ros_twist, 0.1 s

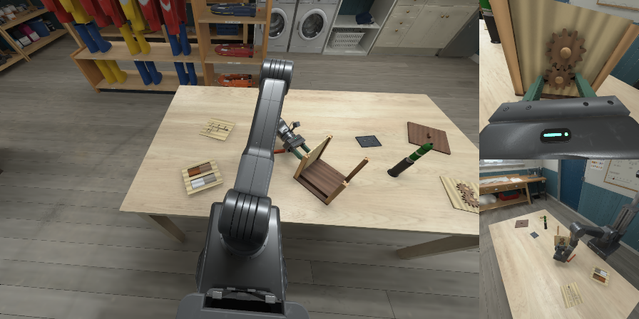R 432 -287 70, -73 -65 -20, -68 69 26, 63. Base. Camera -94 4 743, 59 4 -81, 7 -100 0

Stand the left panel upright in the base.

twist: {linear: {x: 0.000, y: 0.004, z: -0.018}, angular: {x: 0.00, y: 0.00, z: 0.00}}
gripper: {position: 0.060}
cmd_vel: {linear: {x: 0.000, y: 0.000}, angular: {z: 0.00}}
